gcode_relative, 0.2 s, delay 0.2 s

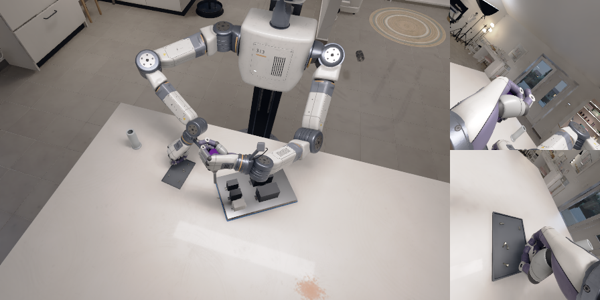R 518 -289 779, -7 -8 -99, 74 -67 0, 0, tips 18 40 106, 19 53 107, 7 44 66, -10 42 59, -21 41 54. L 588 -137 1093, -49 -87 6, -86 47 -20, 0, tips 38 -65 101, 20 -36 72, 6 -35 72, -9 -30 70, -22 -31 70. Base. Camera 1045 81 1784, -54 -16 -83, -30 95 2

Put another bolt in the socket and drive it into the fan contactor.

T1 G91 G1 X0.8 Y2.1 Z4.8 A-1.0 B-0.8 C2.2 S0.0
